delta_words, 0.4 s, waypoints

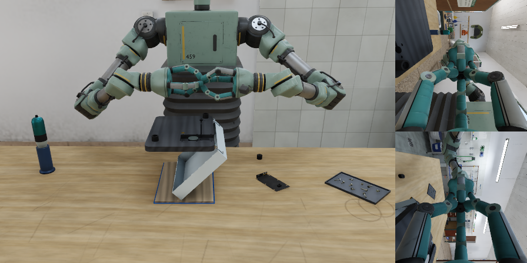R 3 240 1016, 100 0 -4, -2 -86 -51, 14, tips 0 -16 145, 12 7 144, -13 7 144. L 19 240 1015, -100 -1 4, -2 -86 -50, 13, tips 0 14 144, 13 -7 144, -13 -7 144. Base. Camera 515, 0 37 93, 100 1 0

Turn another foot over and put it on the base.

R away 1 close 2t500499500i500501500m500500500 L right 0 close 13t500497499i491503496m510504495
